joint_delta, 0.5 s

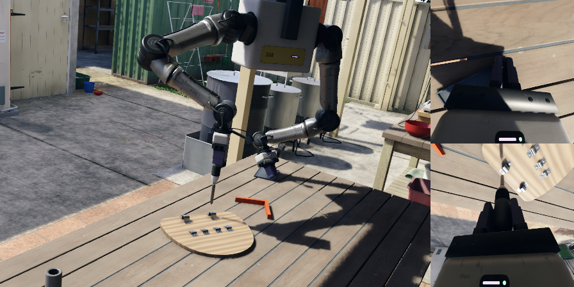R joints 48 69 -88 116 58 -65 -7, 352 -357 234, 0 0 -100, 87 -49 0, 31. L joints 3 17 -116 85 -35 -98 -44, 29 91 25, 65 18 -74, 26 -96 0, 6. Torso joints 571. Base. Camera 1803 -1072 801, -86 41 -30, 39 91 13

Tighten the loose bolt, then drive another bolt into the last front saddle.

R501501500501501499500469 L500503500515498490493499 B500500500
